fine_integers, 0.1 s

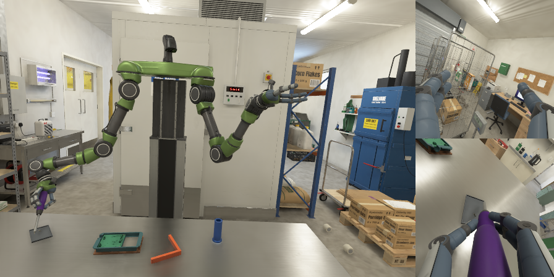R 391 -557 862, 82 29 -50, 56 -60 57, 18, tips 0 -18 145, 12 15 145, -12 19 146. L 565 603 1488, 59 77 23, 73 -64 25, 118, tips 0 68 145, 12 -67 146, -12 -67 147. Base. Camera 1471 210 1433, -98 4 -17, 3 100 6
39114,-55676,86219,22225,12926,14531,1782,0,-1817,14453,1152,1491,14547,-1151,1859,14628,56478,60254,148822,-14030,-9366,-20230,11800,0,6810,14538,1151,-6713,14621,-1151,-6688,14685,0,0,0

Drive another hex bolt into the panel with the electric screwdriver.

40284,-52902,87288,20414,15265,14337,277,0,893,13146,1152,18,13968,-1151,-1210,12963,56471,60294,148808,-14041,-9389,-20227,11789,0,6788,14541,1151,-6642,14629,-1152,-6625,14647,0,2,-1
